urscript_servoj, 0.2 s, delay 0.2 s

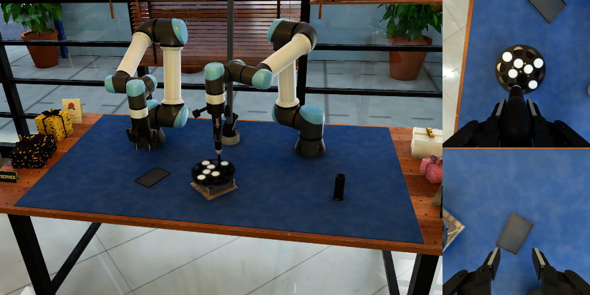R joints -3 -13 125 112 90 -3, 434 -305 950, 1 0 -100, 0 -100 0, 52. L joints 31 6 94 100 89 -45, 446 34 1037, -2 0 -100, -97 -26 2, 34. Camera 2000 385 1867, -85 -19 -49, -19 98 -4
servoj([-0.0526, -0.2305, 2.1831, 1.9562, 1.5711, -0.0534]) # right
rq_move(99) # right
servoj([0.5331, 0.1029, 1.6433, 1.7424, 1.5619, -0.7778]) # left
rq_move(152) # left

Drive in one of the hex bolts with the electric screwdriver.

servoj([0.5316, 0.0956, 1.6681, 1.7727, 1.5572, -0.7795]) # left
rq_move(182) # left
